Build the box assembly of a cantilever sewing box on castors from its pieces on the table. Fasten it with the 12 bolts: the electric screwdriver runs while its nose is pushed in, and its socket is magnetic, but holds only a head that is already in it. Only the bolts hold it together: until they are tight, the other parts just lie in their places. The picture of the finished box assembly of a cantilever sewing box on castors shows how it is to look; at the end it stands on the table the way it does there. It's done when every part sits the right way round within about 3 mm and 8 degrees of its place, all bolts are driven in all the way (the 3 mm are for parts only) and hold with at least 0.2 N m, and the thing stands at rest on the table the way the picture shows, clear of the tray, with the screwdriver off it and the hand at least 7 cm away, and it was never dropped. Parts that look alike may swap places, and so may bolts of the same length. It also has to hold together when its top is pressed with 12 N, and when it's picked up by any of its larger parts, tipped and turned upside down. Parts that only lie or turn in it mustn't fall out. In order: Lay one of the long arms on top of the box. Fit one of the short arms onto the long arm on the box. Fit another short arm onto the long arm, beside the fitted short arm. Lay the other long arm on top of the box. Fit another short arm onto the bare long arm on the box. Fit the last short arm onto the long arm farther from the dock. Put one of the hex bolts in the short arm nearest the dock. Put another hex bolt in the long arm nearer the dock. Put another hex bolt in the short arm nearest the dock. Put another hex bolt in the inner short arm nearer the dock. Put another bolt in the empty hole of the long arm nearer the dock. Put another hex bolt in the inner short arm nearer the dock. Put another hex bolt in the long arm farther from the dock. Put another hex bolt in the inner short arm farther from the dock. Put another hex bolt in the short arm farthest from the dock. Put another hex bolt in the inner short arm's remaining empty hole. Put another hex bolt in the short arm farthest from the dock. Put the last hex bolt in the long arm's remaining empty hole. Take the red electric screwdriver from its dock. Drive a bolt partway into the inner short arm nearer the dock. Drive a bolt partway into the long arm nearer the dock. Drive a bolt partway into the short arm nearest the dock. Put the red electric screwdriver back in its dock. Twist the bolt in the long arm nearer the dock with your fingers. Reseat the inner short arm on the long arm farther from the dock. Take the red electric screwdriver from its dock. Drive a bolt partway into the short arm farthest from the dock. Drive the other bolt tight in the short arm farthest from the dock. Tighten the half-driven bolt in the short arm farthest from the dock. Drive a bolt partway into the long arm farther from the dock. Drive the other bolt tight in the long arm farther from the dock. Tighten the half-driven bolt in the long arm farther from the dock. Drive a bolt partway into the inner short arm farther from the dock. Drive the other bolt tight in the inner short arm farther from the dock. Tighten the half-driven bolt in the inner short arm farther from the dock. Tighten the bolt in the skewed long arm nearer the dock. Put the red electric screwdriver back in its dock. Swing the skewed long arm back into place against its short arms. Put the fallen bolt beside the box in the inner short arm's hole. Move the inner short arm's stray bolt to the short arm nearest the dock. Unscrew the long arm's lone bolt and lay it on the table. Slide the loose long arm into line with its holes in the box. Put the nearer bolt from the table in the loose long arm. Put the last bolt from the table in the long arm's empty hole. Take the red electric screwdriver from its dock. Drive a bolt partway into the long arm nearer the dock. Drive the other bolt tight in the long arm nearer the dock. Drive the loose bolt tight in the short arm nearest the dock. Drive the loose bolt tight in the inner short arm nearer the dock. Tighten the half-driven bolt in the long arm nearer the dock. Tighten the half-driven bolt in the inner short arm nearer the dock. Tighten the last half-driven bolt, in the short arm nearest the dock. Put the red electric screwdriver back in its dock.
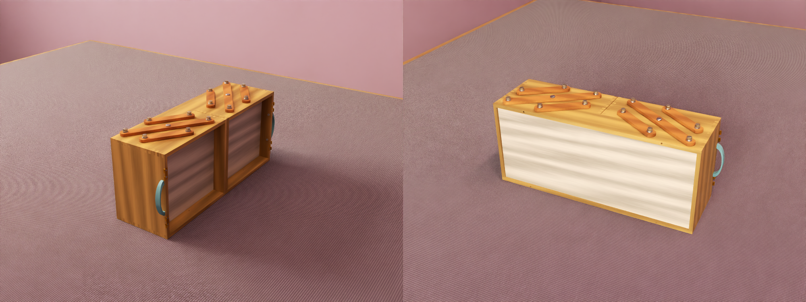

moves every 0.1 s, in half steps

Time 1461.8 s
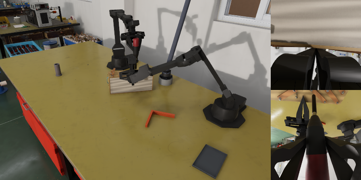C530 R502598530522569431593506535035 L498639531497540592400497498000

R486476502
hold
R493470501
hold
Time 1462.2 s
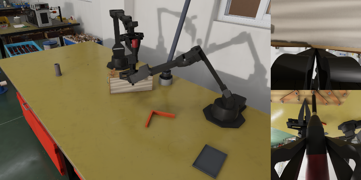C530 R501600530521569431594505534035 L498639531497540592400497498000

hold
hold
hold
hold
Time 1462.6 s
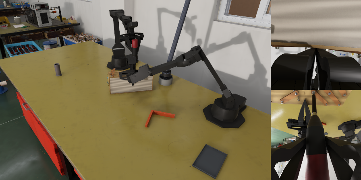C530 R501600530521569431594505534035 L498639531497540592400497498000

hold
hold
hold
hold
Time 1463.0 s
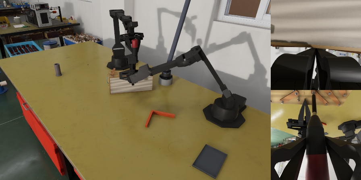C530 R501600530521569431594505534035 L498639531497540592400497498000

hold
hold
hold
hold
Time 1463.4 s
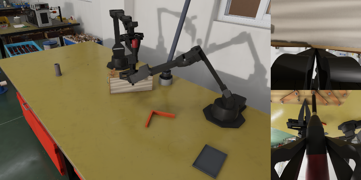C530 R501600530521569431594505534035 L498639531497540592400497498000

hold
hold
hold
hold
